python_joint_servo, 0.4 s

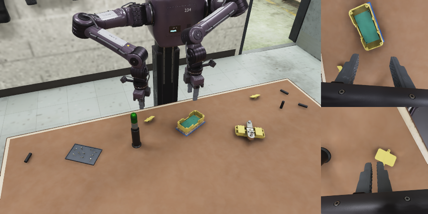R joints 110 67 -127 121 -71 -2 82, 382 -292 886, 0 0 -100, -86 50 0, 8. L joints 112 -7 -112 70 -74 29 77, 502 -75 997, -1 0 -100, 100 -1 -1, 52. Torso joints 730. Base. Camera 1369 -500 1736, -73 22 -65, 30 95 -1
right.servo_j([1.928, 1.161, -2.211, 2.112, -1.231, -0.036, 1.429])
right.gripper.move(0.008)
left.servo_j([1.956, -0.123, -1.963, 1.221, -1.285, 0.510, 1.336])
left.gripper.move(0.052)
torso.move(0.730)
base.move(0.000, 0.000, 0.000)

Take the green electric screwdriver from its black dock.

right.servo_j([1.928, 1.158, -2.210, 2.113, -1.231, -0.036, 1.433])
right.gripper.move(0.009)
left.servo_j([1.957, -0.119, -1.963, 1.224, -1.285, 0.509, 1.336])
base.move(0.006, -0.102, -0.001)
